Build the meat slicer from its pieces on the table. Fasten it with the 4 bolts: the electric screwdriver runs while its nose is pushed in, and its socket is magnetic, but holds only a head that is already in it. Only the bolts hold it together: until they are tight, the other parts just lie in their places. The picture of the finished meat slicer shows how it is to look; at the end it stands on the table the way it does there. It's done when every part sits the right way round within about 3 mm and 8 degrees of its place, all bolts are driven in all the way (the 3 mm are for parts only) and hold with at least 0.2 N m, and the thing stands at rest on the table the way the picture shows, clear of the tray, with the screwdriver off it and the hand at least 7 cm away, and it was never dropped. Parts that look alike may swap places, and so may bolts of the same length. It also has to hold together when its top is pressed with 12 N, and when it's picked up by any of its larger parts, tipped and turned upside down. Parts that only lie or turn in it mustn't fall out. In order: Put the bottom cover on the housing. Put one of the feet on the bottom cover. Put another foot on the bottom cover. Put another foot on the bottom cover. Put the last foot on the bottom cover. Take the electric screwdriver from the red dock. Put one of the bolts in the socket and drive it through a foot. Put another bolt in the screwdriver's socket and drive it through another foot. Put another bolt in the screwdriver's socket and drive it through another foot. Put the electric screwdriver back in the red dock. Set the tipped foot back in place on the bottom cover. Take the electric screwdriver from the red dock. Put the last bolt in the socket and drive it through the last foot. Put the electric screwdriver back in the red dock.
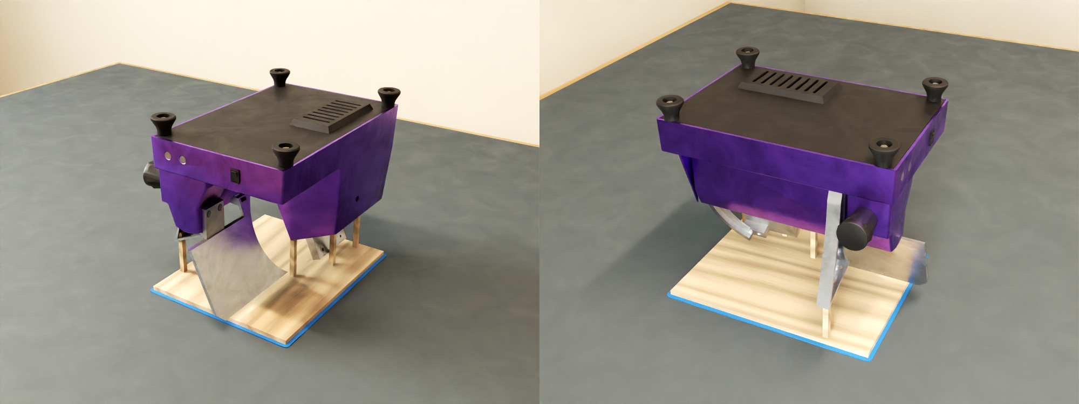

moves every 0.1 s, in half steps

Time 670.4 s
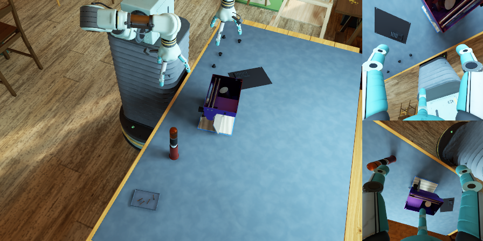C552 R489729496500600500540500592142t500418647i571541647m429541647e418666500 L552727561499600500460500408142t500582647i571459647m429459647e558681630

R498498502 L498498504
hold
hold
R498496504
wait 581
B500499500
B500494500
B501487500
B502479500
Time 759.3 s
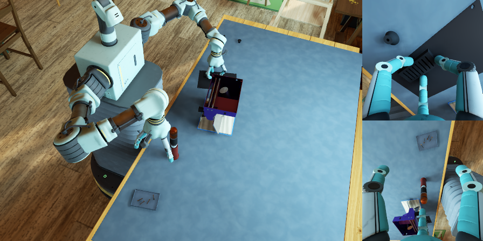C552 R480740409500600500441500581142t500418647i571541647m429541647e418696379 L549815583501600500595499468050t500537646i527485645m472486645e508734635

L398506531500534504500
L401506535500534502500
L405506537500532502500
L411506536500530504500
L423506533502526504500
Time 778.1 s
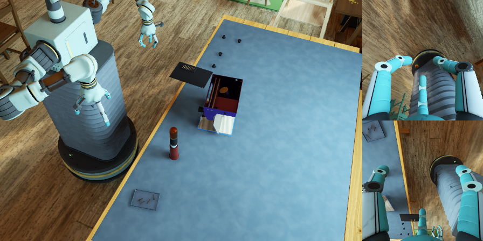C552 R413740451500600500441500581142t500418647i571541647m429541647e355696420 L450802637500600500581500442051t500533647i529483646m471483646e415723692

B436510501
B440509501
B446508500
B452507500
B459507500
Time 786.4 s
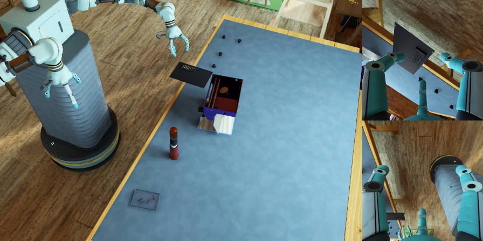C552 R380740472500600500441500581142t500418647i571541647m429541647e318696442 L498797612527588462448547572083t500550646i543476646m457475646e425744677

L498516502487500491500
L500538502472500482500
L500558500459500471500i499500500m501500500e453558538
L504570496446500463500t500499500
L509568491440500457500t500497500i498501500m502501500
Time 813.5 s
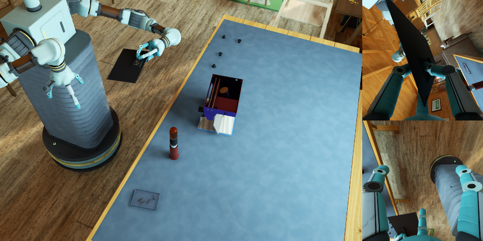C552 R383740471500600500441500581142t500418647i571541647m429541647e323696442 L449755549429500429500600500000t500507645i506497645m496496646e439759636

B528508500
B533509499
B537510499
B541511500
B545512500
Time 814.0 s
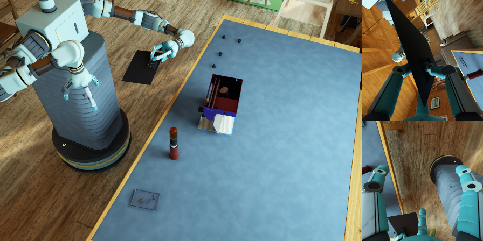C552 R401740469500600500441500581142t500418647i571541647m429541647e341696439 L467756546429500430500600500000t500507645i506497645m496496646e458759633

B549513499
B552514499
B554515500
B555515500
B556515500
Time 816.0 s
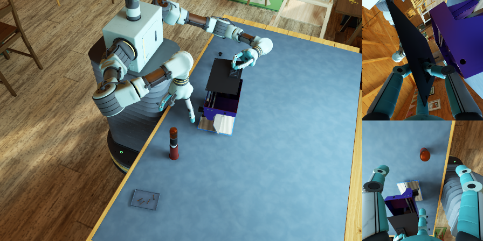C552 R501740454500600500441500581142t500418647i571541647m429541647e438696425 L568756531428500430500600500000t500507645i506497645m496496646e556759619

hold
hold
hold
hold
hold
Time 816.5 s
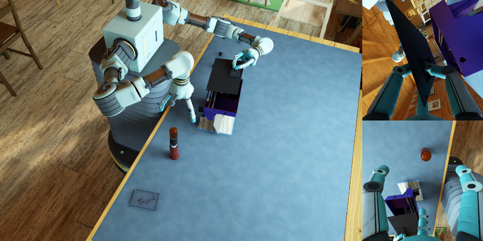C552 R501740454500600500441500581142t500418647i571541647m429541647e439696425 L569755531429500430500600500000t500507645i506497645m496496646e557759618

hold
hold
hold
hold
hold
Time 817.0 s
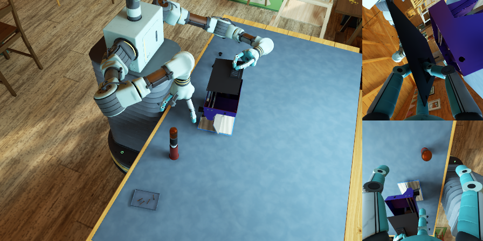C552 R502740454500600500441500581142t500418647i571541647m429541647e440696425 L569756531429500430500600500000t500507645i506497645m496496646e557759618

hold
hold
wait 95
L496502504
L497508508
L497520514
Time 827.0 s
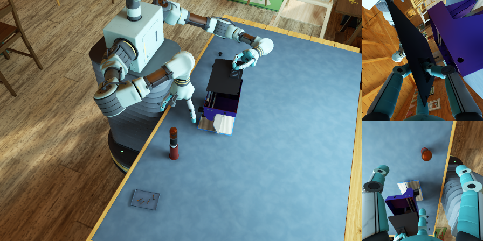C552 R502740454500600500441500581142t500418647i571541647m429541647e440696425 L569756531429500430500600500000t500507645i506497645m496496646e557759619

L498532520
L498540522500498500500
L498542522
L497538516
L497530510
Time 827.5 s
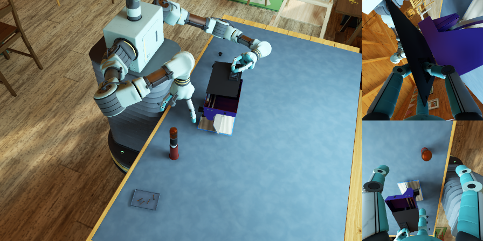C552 R502740454500600500441500581142t500418647i571541647m429541647e440696425 L569765535429500429500600500000t500507645i506497645m496496646e556762621

L499522506
L498518502
L498514502
L496510500
L498506502
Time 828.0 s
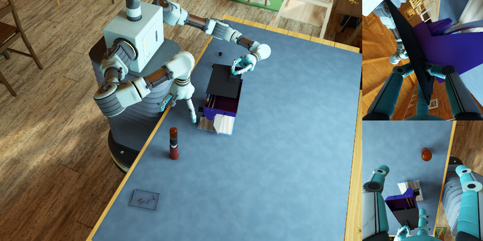C552 R502740454500600500441500581142t500418647i571541647m429541647e440696425 L569769535429499429500600500000t500507645i506497645m496496646e555764620

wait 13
Lt500480487i475515479m525515478
Lt500491496i489507493m511507493
Lt500501500i501500500m499500500
Lt500502500i501499500m499499500
Lt500502499i502499499m498499499
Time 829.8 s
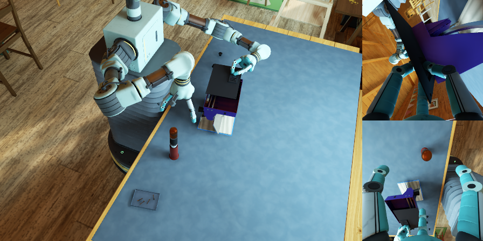C552 R502740454500600500441500581142t500418647i571541647m429541647e440696425 L569769535429500429500600500002t500510646i507495646m494495646e555764620

Lt500502499i502499499m498499499
hold
hold
Lt500502500i503498501m497498501
Lt500508500i507496501m492496501
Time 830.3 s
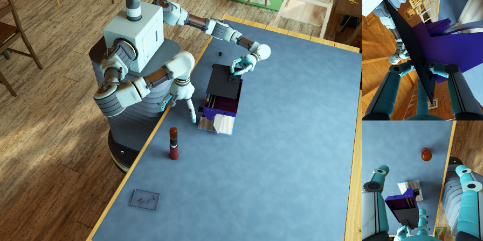C552 R502740454500600500441500581142t500418647i571541647m429541647e440696425 L569769535429500429500600500009t500514646i510494646m491494646e555764620

Lt500508501i507496501m492496501
Lt500504501
Lt500502501i504498501m496498501
L498496504502500498500t500509500i509495500m490495500
L503494508505500493500t500502500i503499500m497499500
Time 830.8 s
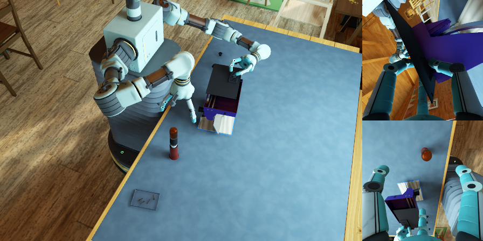C552 R502740454500600500441500581142t500418647i571541647m429541647e440696425 L569769536429500429500600500032t500525647i520488646m480488647e555764620

L512490517515500485500t500508500i508496500m492496500
L520484526524500474500t500502500i503498500m497499500
L527478534533500465500t500510500i509494500m491495500
L531474537540500458500t500504500i502498500m498498500
L533470535548500452500t500509500i508496500m492495500
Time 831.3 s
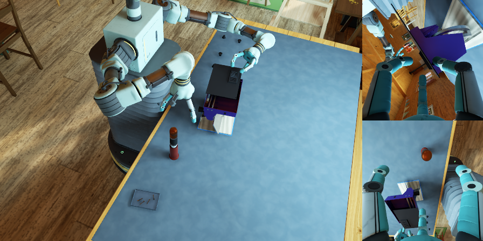C552 R502740454500600500441500581142t500418647i571541647m429541647e440696425 L574767540431524432517597517048t500533647i527484647m473484647e558753624

L533462533555500445500t500502500i502499500m498499500
L527454528557500441500t500509500i509495500m491495500
L520444524557500441500t500502500i502499500m498499500
L508440517553502439500t500509500i508495500m492495500
L495436512549506439500t500502500i502499500m498499500
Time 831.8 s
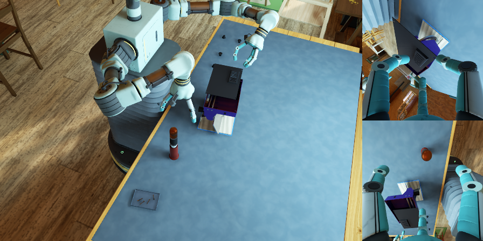C552 R502740454500600500441500581142t500418647i571541647m429541647e440696425 L580759546453575453555566552067t500543647i536479647m464479647e562731627

L471444509537518437500t500509500i509495500m491495500
L446454507524534434500t500501500i502499500m498499500
L424468507514550432500t500509500i509495500m491495500
L415476510508560435500t500502500i502499500m498499500
L422482509506556449500t500510500i509495500m491495500
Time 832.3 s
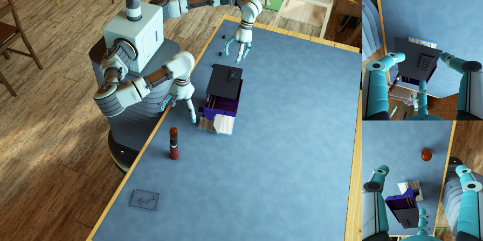C552 R502740454500600500441500581142t500418647i571541647m429541647e440696425 L569752548485595475589524538083t500550647i543475647m457475647e561716629

L438488507505544463500t500510500i509495500m491495500
L462492503504528478500
hold
hold
L496498502
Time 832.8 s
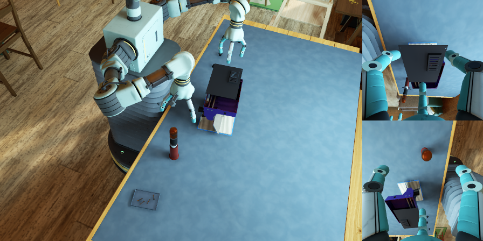C552 R502740454500600500441500581142t500418647i571541647m429541647e440696425 L563751549494597478596511524103t500560647i551470647m449470647e560712629

hold
hold
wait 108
L498504502
L498518504
L501542506500498500500
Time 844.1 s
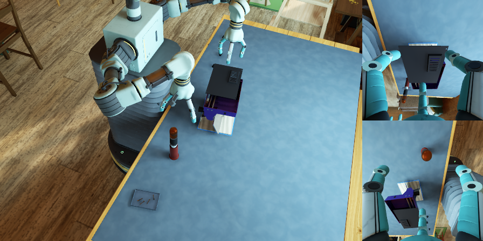C552 R502740454500600500441500581142t500418647i571541647m429541647e440696425 L563753549494597478596512524103t500560647i551470647m449470647e560712630

L501566510500496500500
L501578508
L498572504
L495556492
L492536481
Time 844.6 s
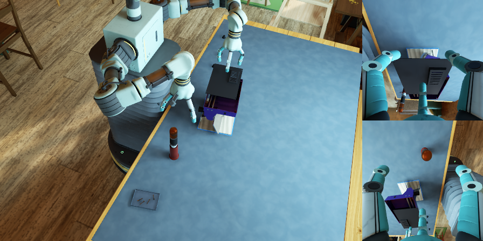C552 R502740454500600500441500581142t500418647i571541647m429541647e440696425 L563767549494597478596512526103t500560647i551470647m449470647e561721631

L491520471
L489508465
L490502461
L488498459
L490496459
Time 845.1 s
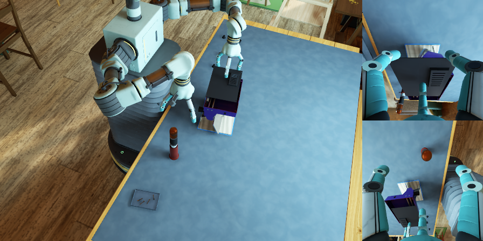C552 R502740454500600500441500581142t500418647i571541647m429541647e440696425 L562769542494597479596512525103t500560647i552470647m449470647e562722624

L488498459
L491498463
L491498471
L492498481
hold
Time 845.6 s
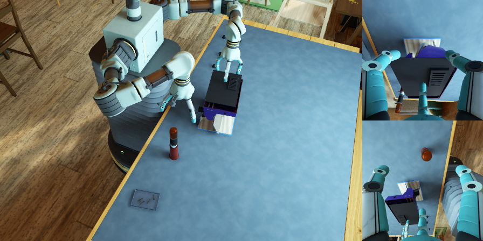C552 R502740454500600500441500581142t500418647i571541647m429541647e440696425 L560769535494597479596512526103t500560647i552470647m449470647e563722617

hold
hold
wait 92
L498498498
L495498492
L495498488
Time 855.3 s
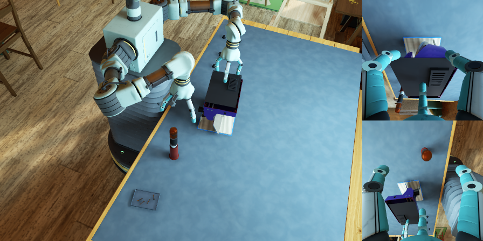C552 R502740454500600500441500581142t500418647i571541647m429541647e440696425 L560769534494597478596512525103t500560647i552470647m449470647e563722616

L495498488
L495498488
L495498488
L495498488
L497498488
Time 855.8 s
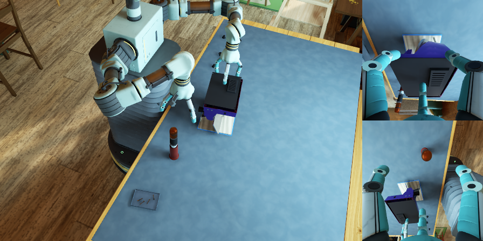C552 R502740454500600500441500581142t500418647i571541647m429541647e440696425 L559769531494597478596512525103t500560647i552470647m449470647e564722613

L497498488
L495498488
L495498490
L495498490
L495498492
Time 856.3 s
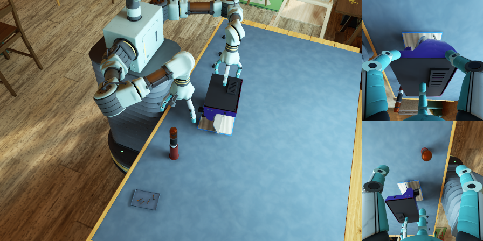C552 R502740454500600500441500581142t500418647i571541647m429541647e440696425 L558769528494597478596512526103t500560647i552470647m449470647e564722611

L493498493
L493498493
L495496490i500499500
L498498502
hold
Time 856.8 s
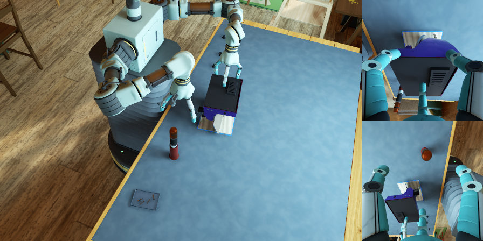C552 R502740454500600500441500581142t500418647i571541647m429541647e440696425 L558769527494598479596511526105t500561647i553471647m449470647e564722609

Lt500498500i498498500
hold
Li498498500
hold
Lt500498500
hold
hold
Lt500498499
hold
hold
Lt500498500
hold
Lt500498501
Li498499499
hold
Lt500499501
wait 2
Li498498501
hold
Lt500498500
hold
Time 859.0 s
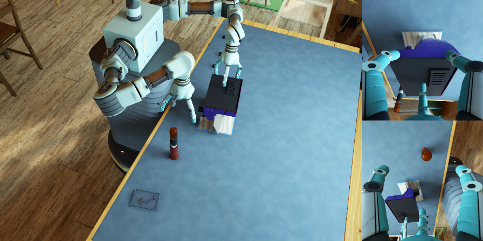C552 R502740454500600500441500581142t500418647i571541647m429541647e440696425 L558769528494597479596511526104t500560647i552470647m449470647e564722610

Lt500499499i498499500
Lt500499499
hold
hold
hold
hold
hold
hold
Lt500499501
Li498500501
hold
hold
hold
Li498499500
hold
hold
hold
Lt500498500
Li498499499
hold
Lt500499499
hold
hold
hold
Li498499501
Lt500498501
hold
hold
hold
hold
hold
Lt500499500
hold
Li497499500
hold
hold
hold
hold
hold
Li498499500
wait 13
L498496500
hold
L498494500
L496492498
L496490496
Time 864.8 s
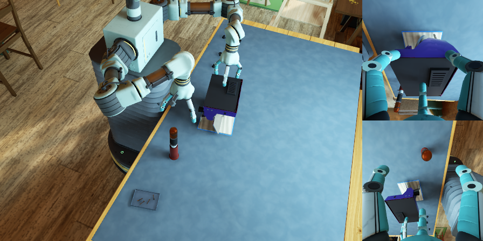C552 R502740454500600500441500581142t500418647i571541647m429541647e440696425 L558769527494598479596512526104t500560647i552470647m449470647e564722609

L495490494
L497490494
L497490492
L497492492
L497492492
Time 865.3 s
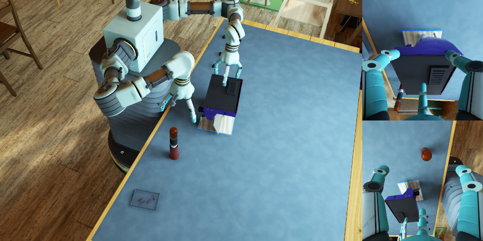C552 R502740454500600500441500581142t500418647i571541647m429541647e440696425 L558767527494598479596511526104t500560647i553470647m449470647e564721608

L497492490498500500500i496499500
L495490488
L495490488i495498500
L497488488i494497500
L497484490t500497500
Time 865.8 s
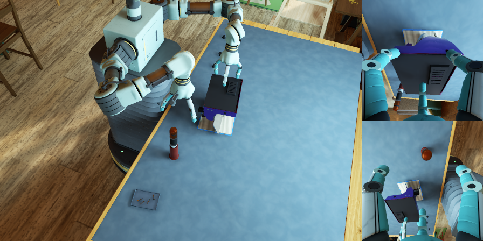C552 R502740454500600500441500581142t500418647i571541647m429541647e440696425 L558767526494598479596512527106t500562647i555472646m449470647e563721607

L496478496500502498500i496498500m499499499
L492470499502506496500t500505500i506498500m495497499
L475466488505520488500t500508500i508498500m494496500
L453470468512536479500t500505500i506500500m497498500
L429478446519552468500t500509500i509496500m492495500
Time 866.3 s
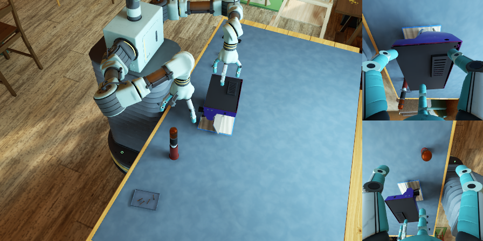C552 R502740454500600500441500581142t500418647i571541647m429541647e440696425 L555762523497598481598506517114t500566647i556467647m443467647e563715603

L413490429523562464500t500502500i503499500m498499500
L417502429525562464500t500509500i508495500m492495500
L432516440523554470500t500502500i502499500m498499500
L460528461516536480500t500510500i508495500m492495500
L482538481t500508500i507496500m493496500
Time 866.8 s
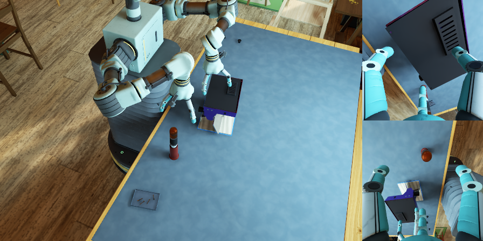C552 R502740454500600500441500581142t500418647i571541647m429541647e440696425 L541763510515599495596484478134t500575647i565462647m435462647e555704579

L497534494
L502526500
Lt500501500i501500500
hold
hold
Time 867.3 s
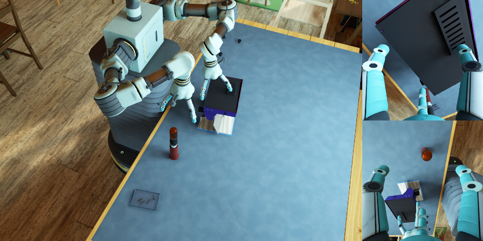C552 R502740454500600500441500581142t500418647i571541647m429541647e440696425 L541768509516599496595483475142t500582647i571459647m429459647e555707577

hold
hold
hold
L500498502
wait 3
L502496502
L506496501
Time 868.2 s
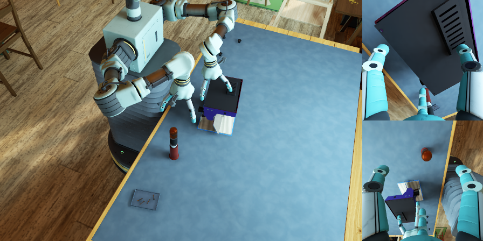C552 R502740454500600500441500581142t500418647i571541647m429541647e440696425 L541768508516599496595483475142t500582647i571459647m429459647e555707577

L510498501
L510498499
L510498499
L508498499
L508498499
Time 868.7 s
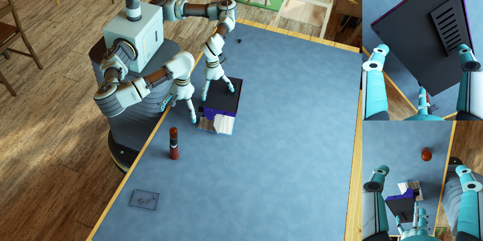C552 R502740454500600500441500581142t500418647i571541647m429541647e440696425 L543768508516599496595484475142t500582647i571459646m429459647e555707577

L508500499
L510500499
L510498499
L510498501m500501500
L498498504i499502501
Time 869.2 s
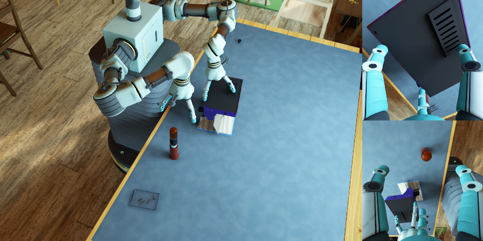C552 R502740454500600500441500581142t500418647i571541647m429541647e440696425 L545768507516599496596484475142t500582647i572457646m429457646e555707577

hold
Lm500502501
Li499502501
hold
L498498502
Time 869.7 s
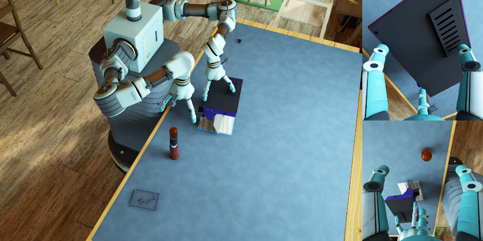C552 R502740454500600500441500581142t500418647i571541647m429541647e440696425 L544768508516599496595484475142t500582647i572459647m428459647e556707577

Li498502500m501502500
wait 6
Li499501502
Lm501501501
hold
Li499502501
hold
hold
hold
Li499502500
hold
hold
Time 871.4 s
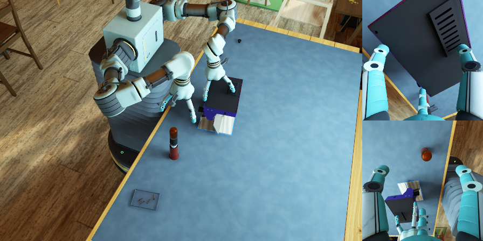C552 R502740454500600500441500581142t500418647i571541647m429541647e440696425 L544768508516599496595484475142t500582647i571459647m429459647e555707577

hold
Li499503500
hold
hold
Li499502501
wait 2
L502498502m501501500
L504496502
L504494502
L506492501
L506492501
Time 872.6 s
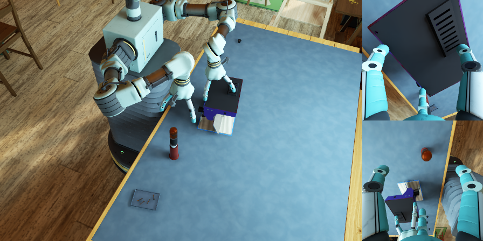C552 R502740454500600500441500581142t500418647i571541647m429541647e440696425 L545767507516599496596484475142t500582647i571459646m429459646e555707577

L508498503i499501501
L506494501i500500501m500500501
L506494501
L506494501
L506494501i499500500m501500500
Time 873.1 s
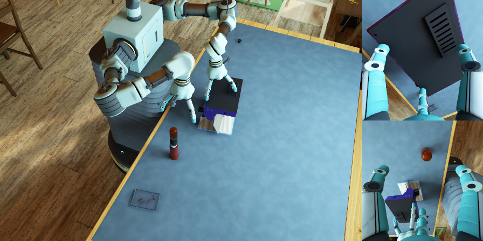C552 R502740454500600500441500581142t500418647i571541647m429541647e440696425 L546767507516599496595484475142t500582647i571459647m429459647e555706578

hold
L500492502
L498488504
L494470505i501500500m499500500
L490442505
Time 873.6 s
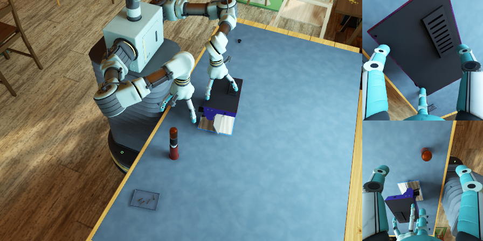C552 R502740454500600500441500581142t500418647i571541647m429541647e440696425 L547765507516599496595484475142t500582647i571459647m429459647e555705578

L488422505
L486418505
L486434505
L490458503
hold
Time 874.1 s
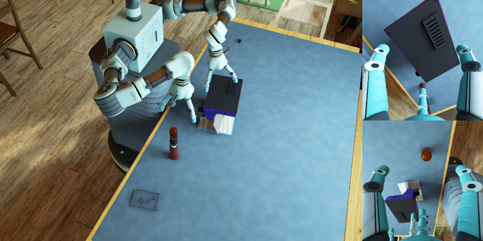C552 R502740454500600500441500581142t500418647i571541647m429541647e440696425 L545752507516599495595483475142t500582647i571459647m429459647e553696579

hold
hold
hold
L498498504
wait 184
L501498508t500499500i499500500m501500500
L504500518
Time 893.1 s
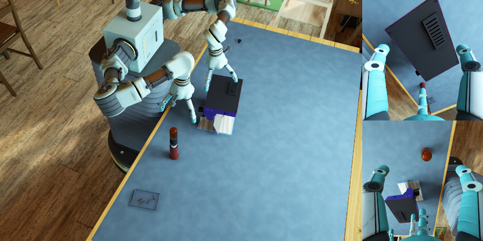C552 R502740454500600500441500581142t500418647i571541647m429541647e440696425 L545751508516599496595483475142t500582647i571459647m429459647e552695579

L511502539t500497501i496502501m504502501
L520506565500500502500t500488504i484509505m516509505
L528510588t500480505i474515506m526515506
L533512605500498504500t500471504i463522503m538522503
L534514615t500483501i477513500m523513500
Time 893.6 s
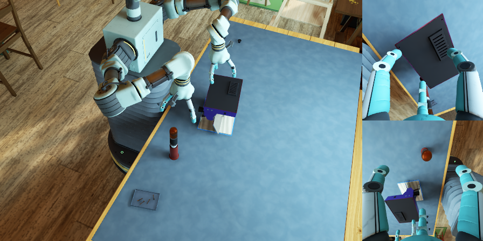C552 R502740454500600500441500581142t500418647i571541647m429541647e440696425 L549753520515599496596484475093t500560652i545474653m455474653e557697591

L535514619502498504500t500484498i480512496m520512496
L535516621502498504500t500512495i509495494m491495494
L537520623502498504500t500510495i520488495m480489495
L537524623500498504500t500502496i515491497m485491497
L539530625500498504500t500502498i513492498m487492498
